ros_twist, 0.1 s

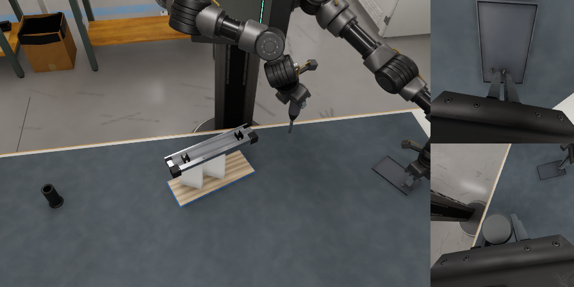R 436 210 296, -37 38 -85, 71 71 1, 37. L 518 658 25, 0 0 -100, -56 83 0, 9. Base. Camera 1267 30 1099, -62 -6 -78, -10 99 1

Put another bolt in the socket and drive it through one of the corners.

right_twist: {linear: {x: 0.000, y: 0.000, z: 0.000}, angular: {x: 0.00, y: 0.00, z: 0.00}}
right_gripper: {position: 0.027}
left_twist: {linear: {x: 0.000, y: -0.006, z: -0.021}, angular: {x: 0.00, y: 0.00, z: 0.00}}
left_gripper: {position: 0.010}
cmd_vel: {linear: {x: 0.000, y: 0.000}, angular: {z: 0.00}}
